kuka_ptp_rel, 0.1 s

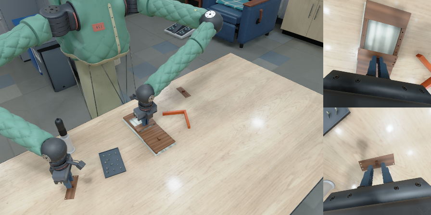R joints 79 71 -98 99 -97 72 -26, 715 -547 798, 0 0 -100, 83 -56 0, 24. L joints 91 16 -113 103 -87 69 -97, 637 -103 807, -14 1 -99, 3 100 0, 7. Torso joints 669. Base. Camera 1422 -591 1693, -61 46 -65, 62 78 -2

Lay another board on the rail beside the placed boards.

L: PTP_REL {A1 -0.09, A2 0.08, A3 -0.07, A4 0.03, A5 -0.12, A6 -0.07, A7 -0.02}
L: GRIP(0.0)
